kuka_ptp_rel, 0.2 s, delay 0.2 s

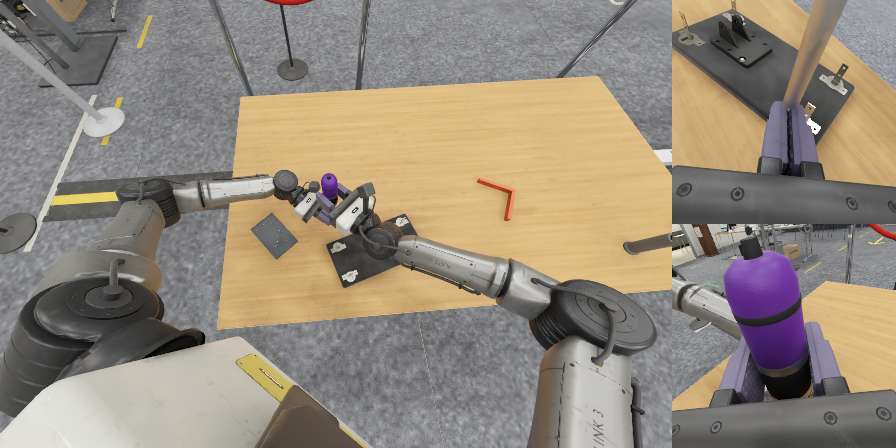R joints 76 12 -109 104 -60 -24 -47, 418 197 1034, 18 98 -2, 98 -18 1, 36. L joints 26 54 -57 96 134 -51 81, 418 198 859, 0 -95 -33, -100 0 0, 2. Torso joints 385. Base. Head 34 68. Camera 207 31 1508, 30 20 -93, 56 -83 0

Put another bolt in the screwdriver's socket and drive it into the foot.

R: PTP_REL {A1 0.98, A2 0.00, A3 0.04, A4 0.49, A5 1.27, A6 -0.10, A7 -0.36}
R: GRIP(0.4)
L: GRIP(0.0)
